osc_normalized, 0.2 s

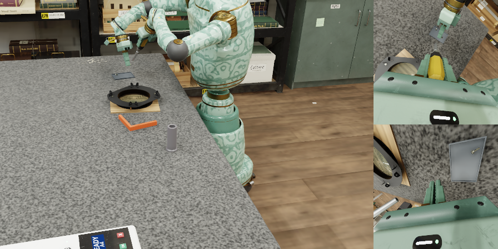R 475 -162 94, -15 35 -93, 16 -92 -37, 3. L 424 0 258, 23 -58 -78, -89 -45 7, 29. Base. Camera 816 2150 975, -25 -84 -47, -96 27 4

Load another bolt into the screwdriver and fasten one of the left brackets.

[0.008, 0.023, 0.031, 0.019, 0.162, -0.320, 0.99, 0.000, 0.000, 0.000, 0.000, 0.000, 0.000, 0.65, 0.000, 0.000, 0.000]
